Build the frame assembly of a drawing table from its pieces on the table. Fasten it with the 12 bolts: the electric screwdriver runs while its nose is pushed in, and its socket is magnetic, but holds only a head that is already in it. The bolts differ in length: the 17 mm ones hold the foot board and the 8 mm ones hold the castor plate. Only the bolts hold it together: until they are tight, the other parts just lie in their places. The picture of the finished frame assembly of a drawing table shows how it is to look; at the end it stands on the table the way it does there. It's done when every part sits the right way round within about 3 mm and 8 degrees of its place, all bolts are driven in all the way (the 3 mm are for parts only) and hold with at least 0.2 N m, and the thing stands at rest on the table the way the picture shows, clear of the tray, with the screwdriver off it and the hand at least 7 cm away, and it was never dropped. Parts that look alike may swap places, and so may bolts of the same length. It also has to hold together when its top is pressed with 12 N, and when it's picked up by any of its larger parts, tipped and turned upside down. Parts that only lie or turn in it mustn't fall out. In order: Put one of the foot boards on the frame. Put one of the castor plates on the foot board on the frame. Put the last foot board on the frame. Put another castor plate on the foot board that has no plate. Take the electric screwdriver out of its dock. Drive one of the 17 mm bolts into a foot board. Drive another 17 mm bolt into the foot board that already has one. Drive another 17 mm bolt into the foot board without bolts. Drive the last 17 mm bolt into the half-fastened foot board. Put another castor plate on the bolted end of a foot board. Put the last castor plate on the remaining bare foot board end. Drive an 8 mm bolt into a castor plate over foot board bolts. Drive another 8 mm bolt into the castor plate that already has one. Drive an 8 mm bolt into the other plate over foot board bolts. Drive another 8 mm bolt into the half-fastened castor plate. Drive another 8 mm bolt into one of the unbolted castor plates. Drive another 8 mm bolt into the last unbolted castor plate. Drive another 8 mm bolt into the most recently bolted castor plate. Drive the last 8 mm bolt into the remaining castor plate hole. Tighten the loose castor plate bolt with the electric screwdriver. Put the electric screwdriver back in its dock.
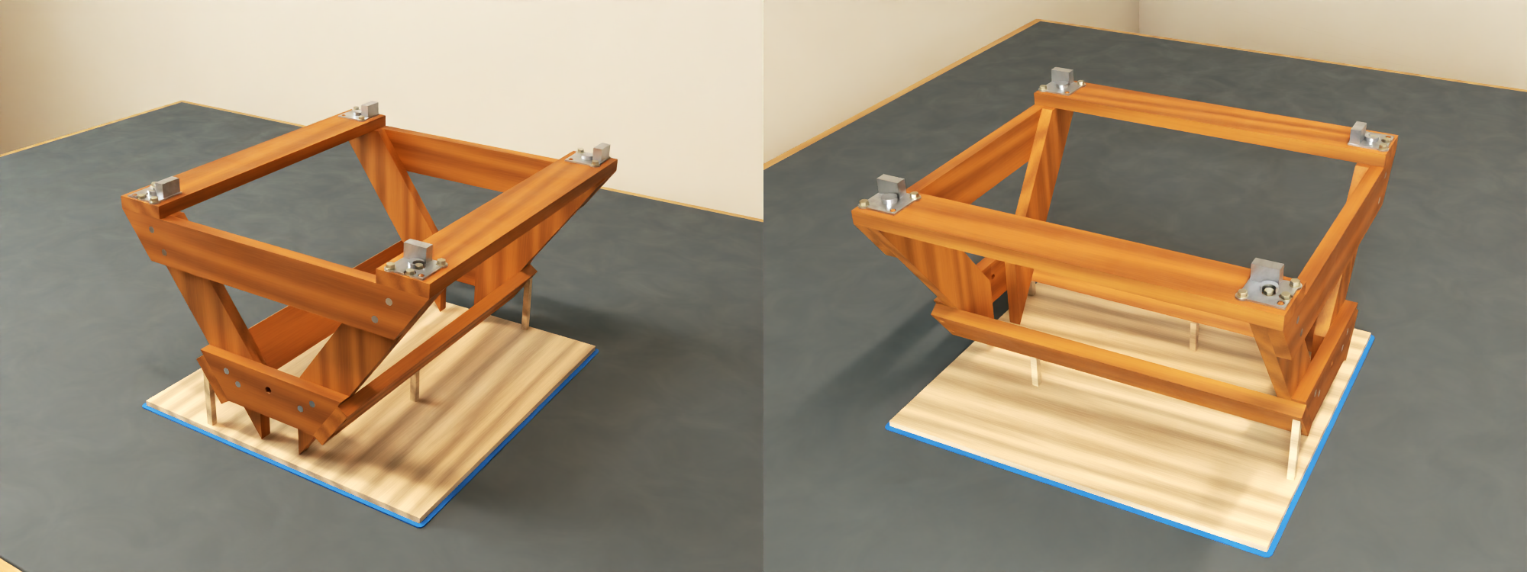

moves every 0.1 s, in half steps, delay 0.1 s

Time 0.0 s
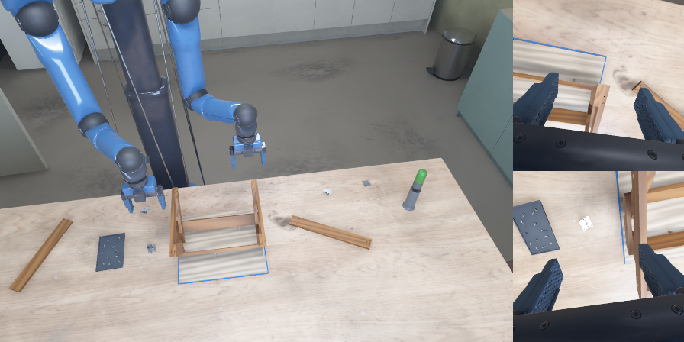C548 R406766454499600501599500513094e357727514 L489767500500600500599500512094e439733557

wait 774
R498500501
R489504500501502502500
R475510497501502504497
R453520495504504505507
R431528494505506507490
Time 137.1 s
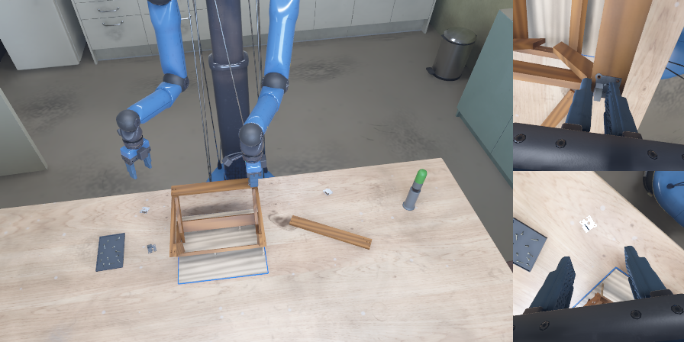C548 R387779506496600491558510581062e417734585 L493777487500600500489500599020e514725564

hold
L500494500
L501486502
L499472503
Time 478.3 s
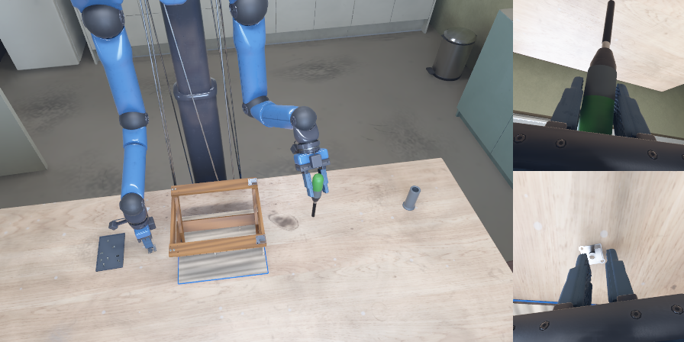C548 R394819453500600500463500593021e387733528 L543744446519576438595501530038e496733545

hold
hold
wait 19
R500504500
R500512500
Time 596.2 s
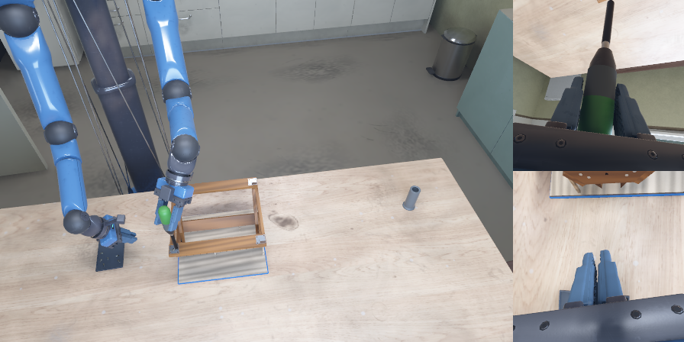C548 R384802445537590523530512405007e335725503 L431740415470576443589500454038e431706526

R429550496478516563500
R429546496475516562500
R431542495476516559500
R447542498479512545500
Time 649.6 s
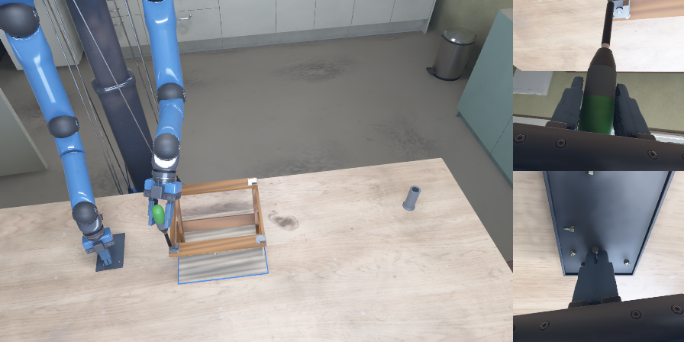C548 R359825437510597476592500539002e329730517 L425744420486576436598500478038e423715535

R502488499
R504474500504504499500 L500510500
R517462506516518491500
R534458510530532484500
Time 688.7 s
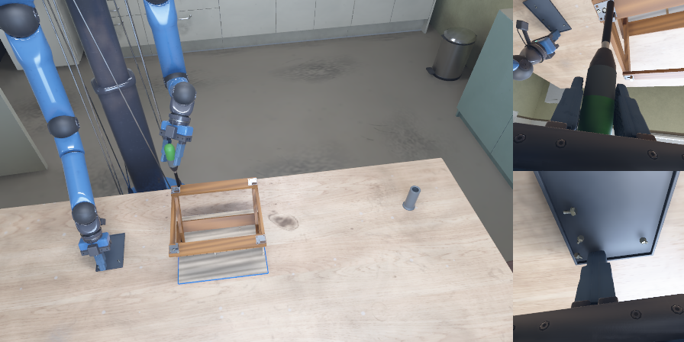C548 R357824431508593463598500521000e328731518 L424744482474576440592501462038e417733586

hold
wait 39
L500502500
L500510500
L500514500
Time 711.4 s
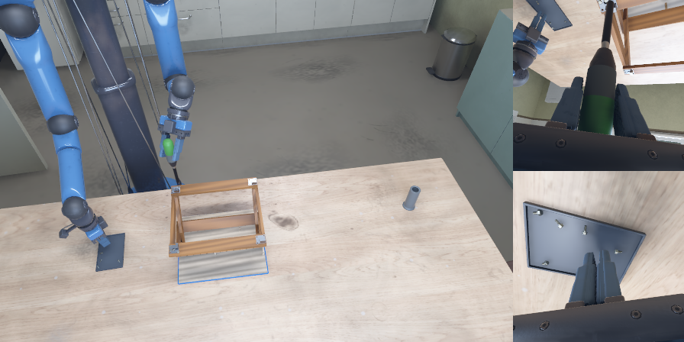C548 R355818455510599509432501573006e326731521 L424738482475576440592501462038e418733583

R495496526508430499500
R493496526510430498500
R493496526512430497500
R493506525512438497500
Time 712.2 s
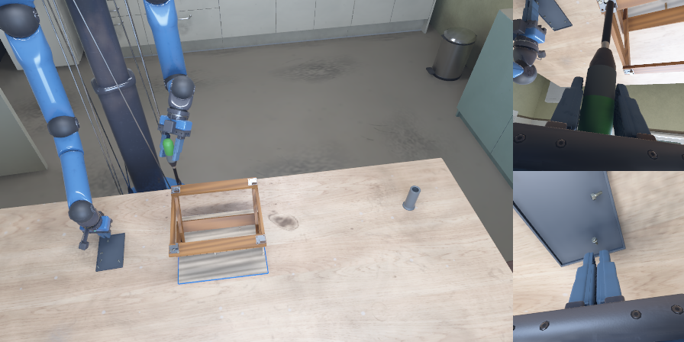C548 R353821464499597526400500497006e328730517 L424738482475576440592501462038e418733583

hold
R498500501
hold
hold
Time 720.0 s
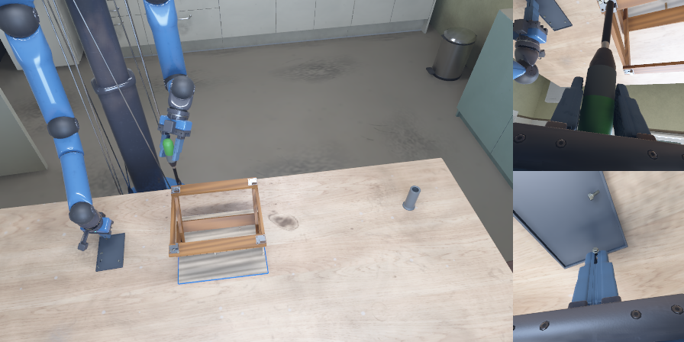C548 R354818464501595530401496516002e329730515 L424738482475576440592501462038e418733583

R525480498517566515500
R524480495518568517500
R524480497518568519500
R523478499520566518500
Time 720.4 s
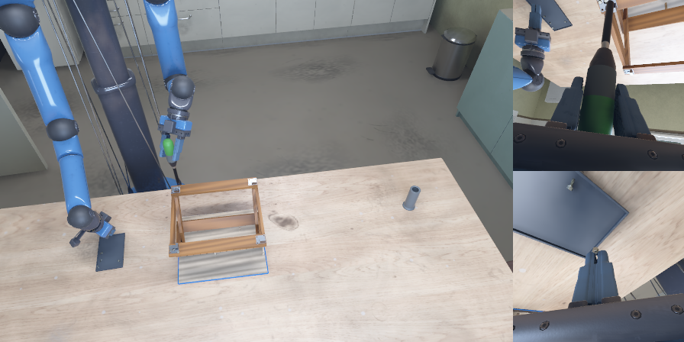C548 R361813463508591541428477565002e331727508 L424738482475576440592501462038e418733583

R524478497520566518500
R524480497521566520500
R526480496523564521500
R526480496524564523500
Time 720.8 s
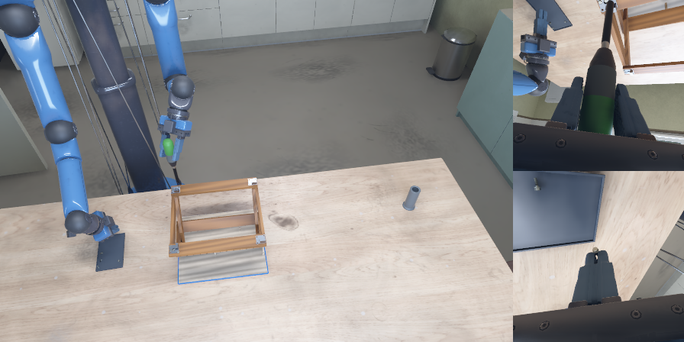C548 R365809462516586548466459585002e333724502 L424738482475576440592501462038e418733583

R526478496524564523500
R528478495526562522500
R527476493529562523500
R527476491529562523500
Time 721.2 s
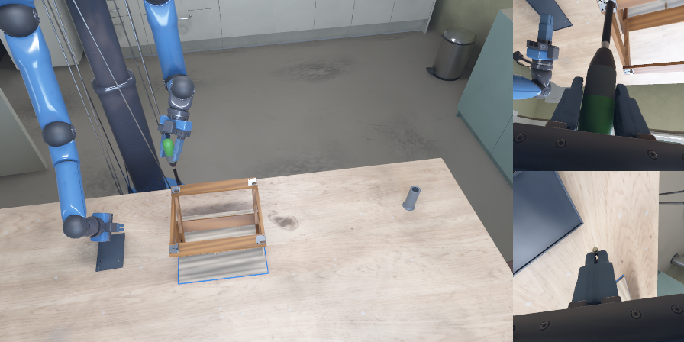C548 R372804461527580554515441579002e334722497 L424738482475576440592501462038e418733583

R527478493529560523500
R529476491531560524500
R530476488533560523500
R530476490533558523500
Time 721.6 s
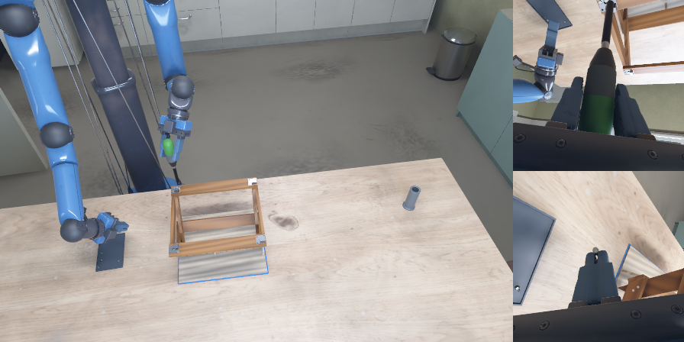C548 R379798458540572557562433541002e334719493 L424738482475576440592501462038e418733583

R532476489533558523500
R532476487535558523500
R533476487537558522500 L496496495
R535478486539556521500 L491494484498498501500
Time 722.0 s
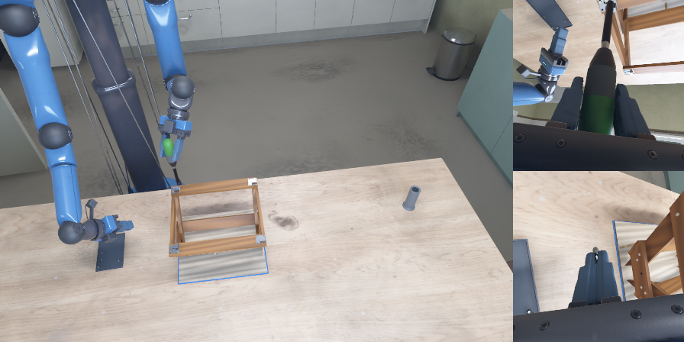C548 R386793456553565555581441491002e334718492 L424738482475576440592501462038e418733583

R534478484541554520500 L482492466498492501500
R534476482542556520500 L473490448499488503500
R536478481542554520500 L462492433501486504500
R536478481544554519500 L456496423503482503500
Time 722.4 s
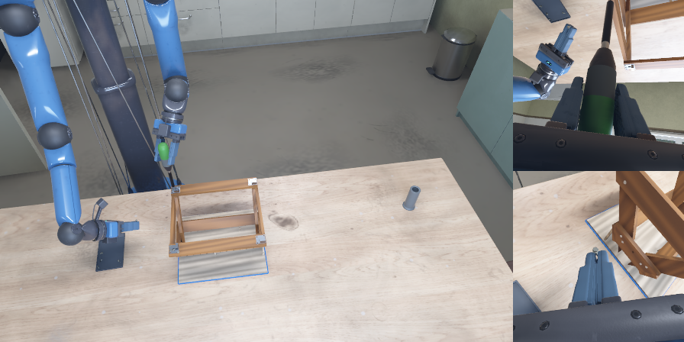C548 R393789452564558550576461448002e335718491 L419737473478576438595502468038e418732575

R536476481545552516500 L454500417504478499500
R534478482545550514500 L454500417503478497500
R526480485534540510500 L456498418501476497500
R518486491524526505500 L459494424497476499500
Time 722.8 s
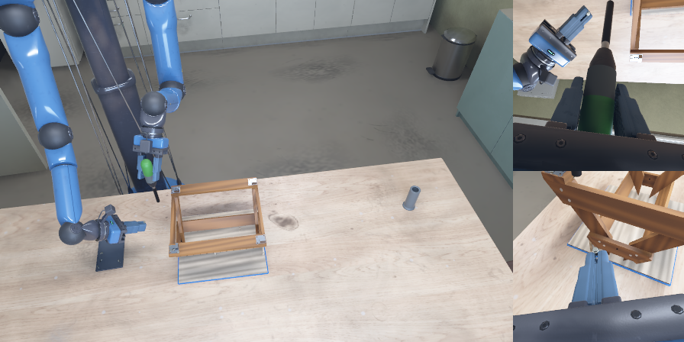C548 R401784448575551542553493415002e335719492 L409737454489578438599502484038e415729560

R509494496514514503500 L469506446495484498500
R504498499 L485528474497492497500
L495534493
L498528501
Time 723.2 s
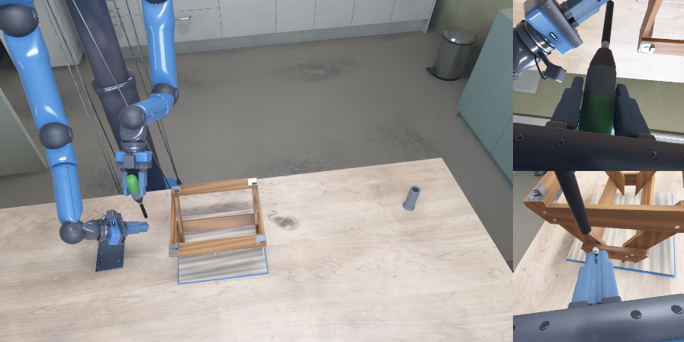C548 R403783447577549539545501411002e335719492 L403741444497576436600500494038e413727556

L501516502498500501500
R499498503
hold
hold
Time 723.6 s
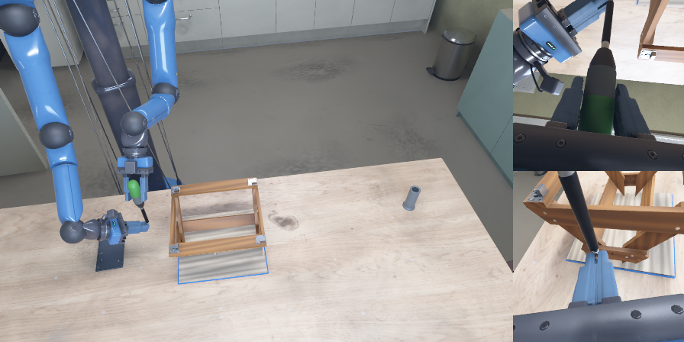C548 R403783447577550540545501411002e335719492 L403744444496576435600500494038e413727557

hold
R500498500
hold
hold
hold
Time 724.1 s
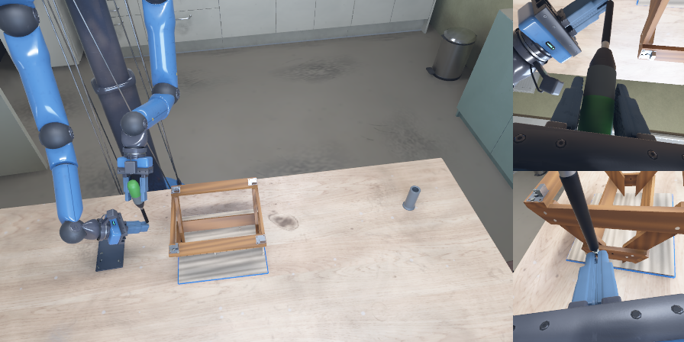C548 R403783447577549540545501411002e335719492 L403744444496576435600500494038e413727557

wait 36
L500500500
hold
L501500502
L499500503
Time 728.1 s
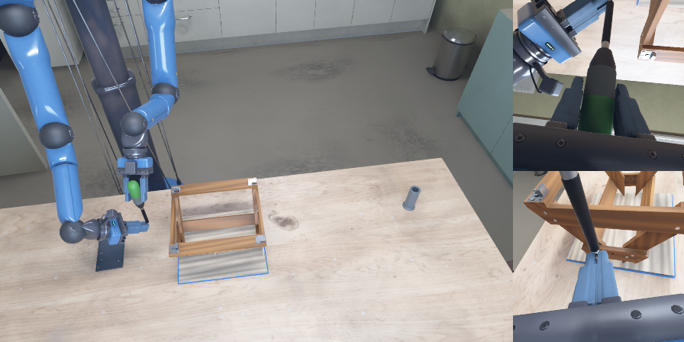C548 R403783447577549540545501411002e335719492 L404745444496576435600500494038e413727557

L499500503
L499500503
hold
L501500502
L501502502
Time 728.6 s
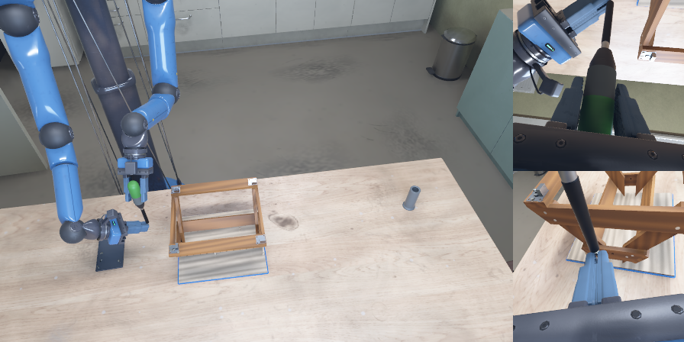C548 R403783447577550540545501411002e335719492 L403745444496576435600500494038e413728557

L500502500500502500500
L498502501500508500500
L496500501500512500500
L497498503500514500500
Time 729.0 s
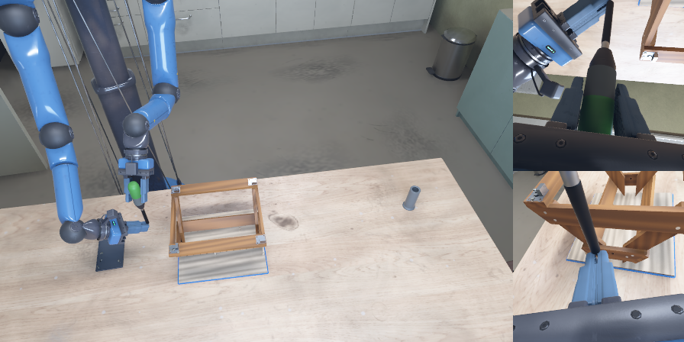C548 R403783447577550540545501411002e335719492 L403746444493576435599500489038e413728557

L499498503500512500500
hold
L499498503502502499500
hold
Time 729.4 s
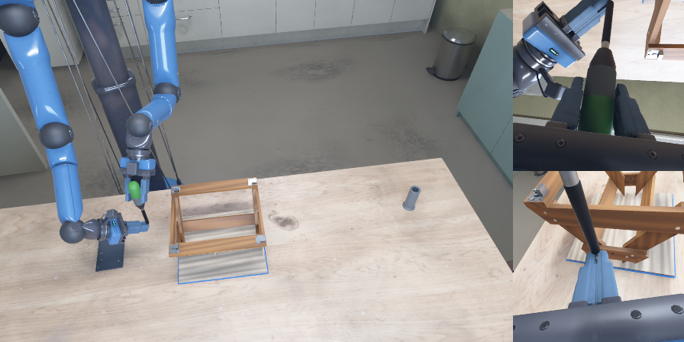C548 R403783447577550540545501411002e335719492 L403746444489576436599500484038e414728557

hold
L501498502
hold
hold
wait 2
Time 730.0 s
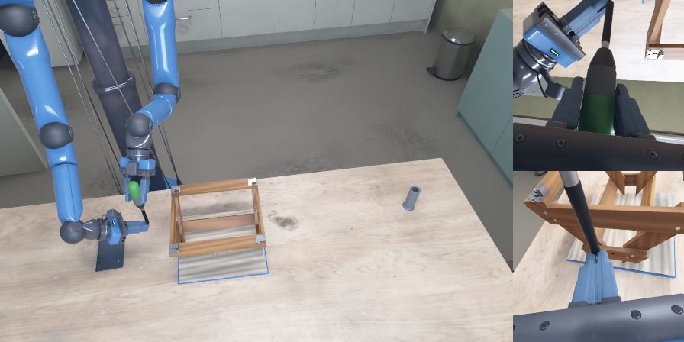C548 R403783447577550540545501411002e335719492 L403746444489576436599500484038e414728557

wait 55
R500500500500500500514
R500500500500500500506
hold
hold
hold
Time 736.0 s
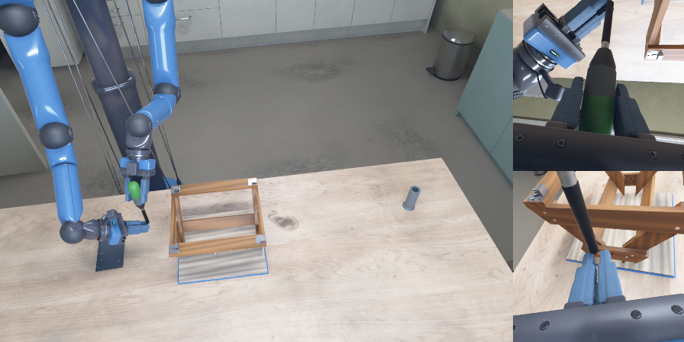C548 R403783447577550540545501411006e335719492 L403746444490576436599500484038e414728557

hold
L498496501
L498488501
L501478504
L505464513501500502500
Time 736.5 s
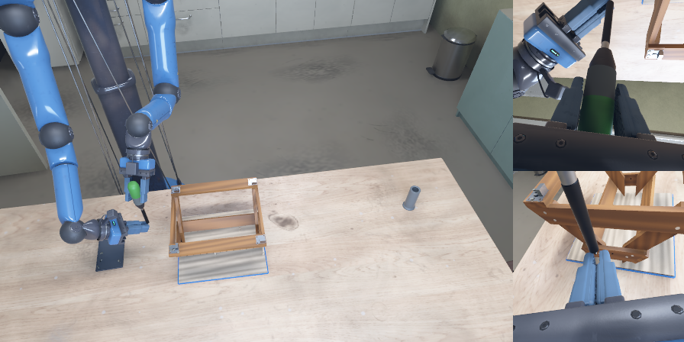C548 R403783447577550540545501411006e335719492 L403744444490576436599500484038e414727557

L512456525503502501500
L527468550504504500500
R499500503 L538486573506504500500
R492504501498500505500 L543490584504506500500
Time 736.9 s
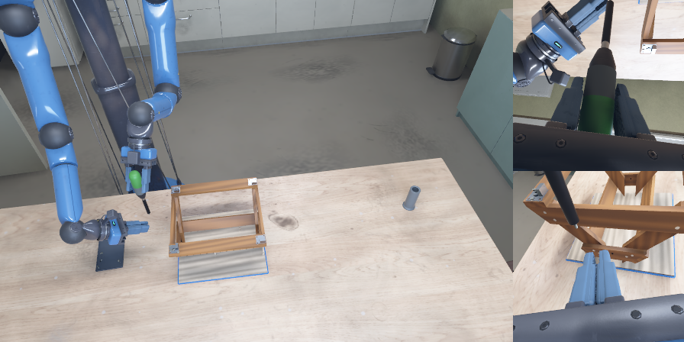C548 R403783447577549540545501411006e335719492 L407737452488578438598501482038e416729561

R479512502494500513500 L543486584503508501500
R460526501491500525500 L542484582497506499500
R442542500489500537504 L538488573493502499500
R424554498483502548504 L525508550
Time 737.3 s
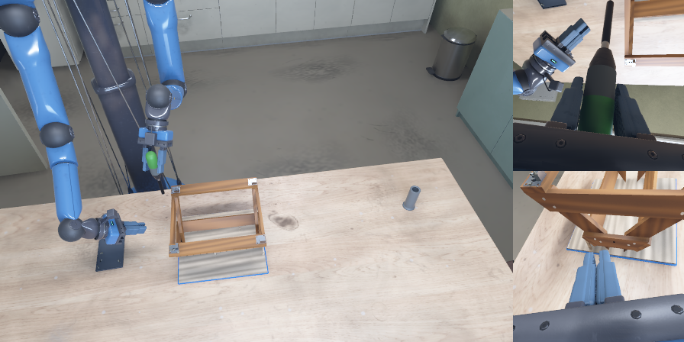C548 R396788447569562537545503411006e333722497 L417735470485578439597501478038e418732575

R410562495478504557494 L510528526497500499500
R402566497475506562500 L504532509
R400564497474508564500 L501524504
R400560497472508565500 L501512502
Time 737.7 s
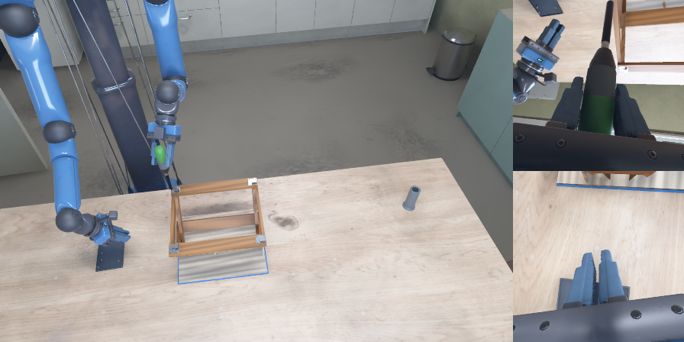C548 R376801446537590523539507408008e331727508 L419740475486576437597500477038e417733582

R400554497472508563500
R402548498470506560500
R409542498470504555500
R433540499476502542500
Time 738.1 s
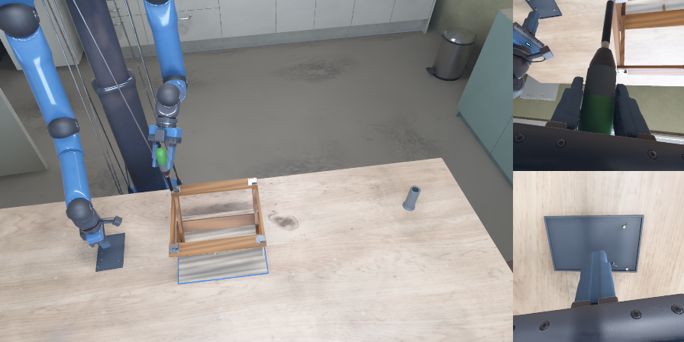C548 R354813446493600501531504405000e330730517 L419741475486577437597500478038e417733582

R461542499485502528500
R482536499
R496526500497500503500
R499514503
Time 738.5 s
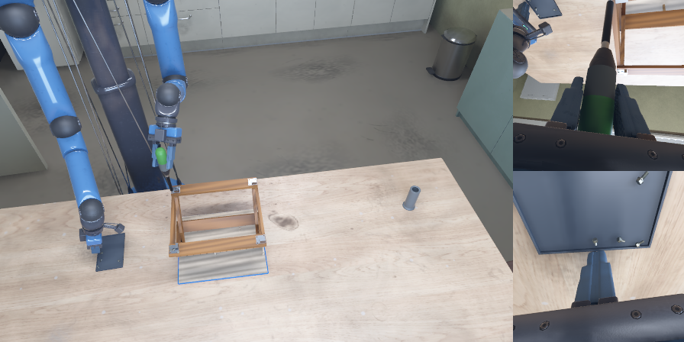C548 R347821445476597493529500404000e331730516 L419741475486577437597500478038e417733582

R501504502
hold
hold
hold
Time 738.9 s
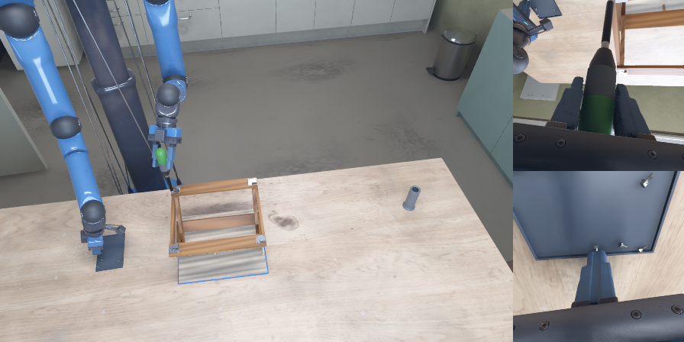C548 R347822446476597492530500404000e331730515 L419741475486576437597500478038e417733582

hold
hold
hold
hold
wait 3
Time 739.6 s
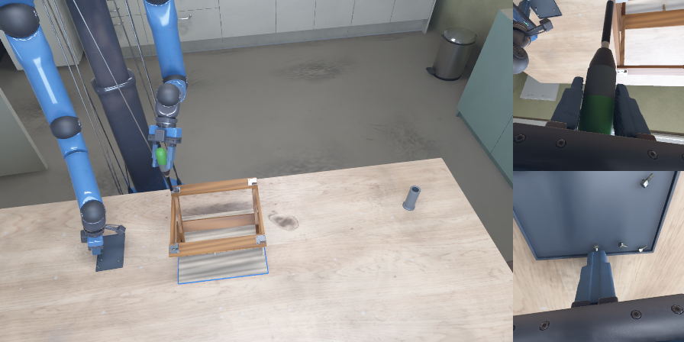C548 R347822446476597492530500404000e331730516 L419741475486577437597500478038e417733582

hold
hold
hold
hold
hold
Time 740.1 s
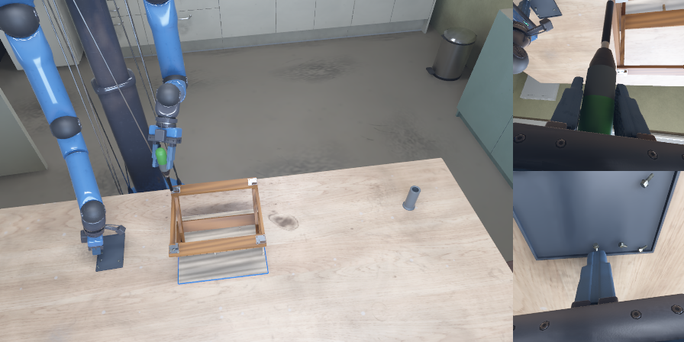C548 R347822446476597492530500404000e331730516 L419741475486577437597500478038e417733582

hold
hold
hold
hold
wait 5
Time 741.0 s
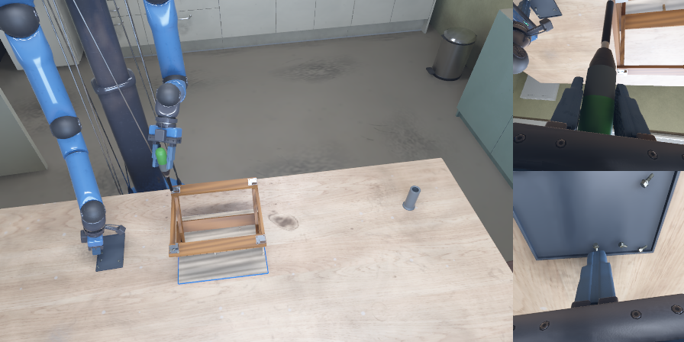C548 R347822446476597492530500404000e331730516 L419741475486577437597500478038e417733582

hold
hold
hold
hold
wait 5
